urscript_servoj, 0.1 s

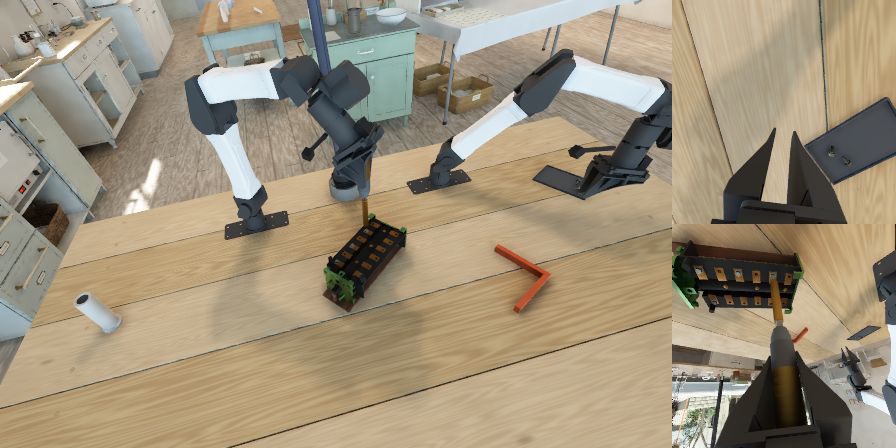R joints 56 -3 86 59 90 -1, 261 -4 237, 34 51 -79, -83 55 0, 30. L joints -55 41 64 82 81 14, 308 585 68, 6 -17 -98, -93 34 -12, 21. Camera 820 -148 682, -70 9 -70, 23 97 -11
servoj([0.9739, -0.0472, 1.4981, 1.0340, 1.5647, -0.0090]) # right
rq_move(154) # right
servoj([-0.9534, 0.7074, 1.1153, 1.4246, 1.4185, 0.2522]) # left
rq_move(182) # left

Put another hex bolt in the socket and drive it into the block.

rq_move(170) # right
servoj([-1.0269, 0.7501, 1.0305, 1.4424, 1.4767, 0.2128]) # left
